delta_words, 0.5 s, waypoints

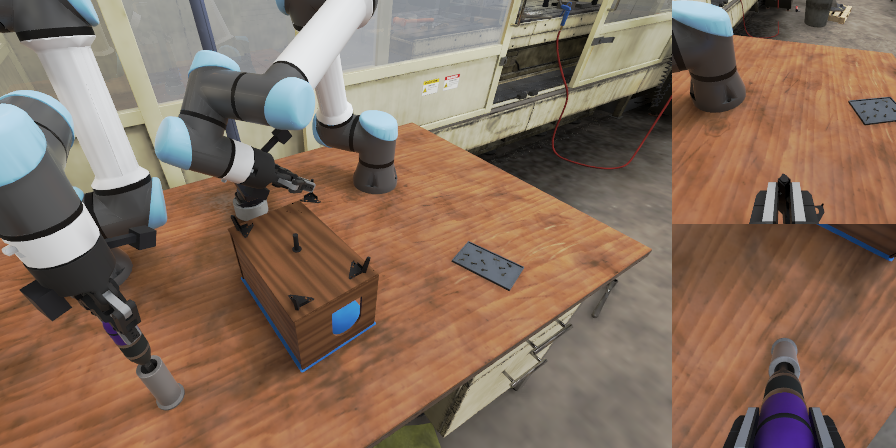R -312 405 279, 0 100 0, 86 0 -50, 34. L -79 406 633, 68 58 44, 59 -7 -81, 7. Camera 1394, -1 64 77, 100 2 0

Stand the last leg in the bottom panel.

R up 1 tipaway 0 close 10 L left 40 down 22 away 2 tipnear 3 cw 7 tipright 5 close 7
